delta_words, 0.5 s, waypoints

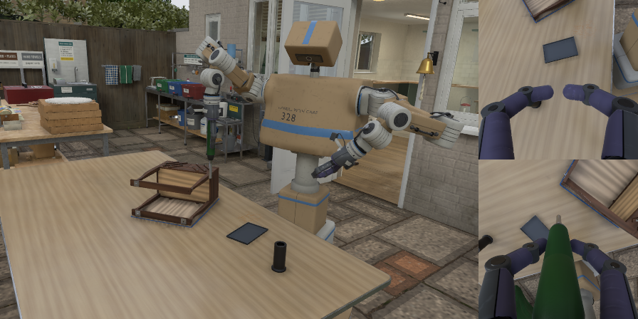R -91 316 1299, 0 100 1, -23 -1 97, 23, tips 0 -20 145, 0 20 146. L 266 374 1124, -61 70 37, 66 18 73, 10, tips 0 14 130, 0 -13 130. Base. Camera 654, 1 28 96, 100 -4 0

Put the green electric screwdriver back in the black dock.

R left 5 away 3 tipaway 0 close 15t500527487i500461478 L left 5 up 1 away 3 tipaway 0 open 1t500500500i500500500 B519546565
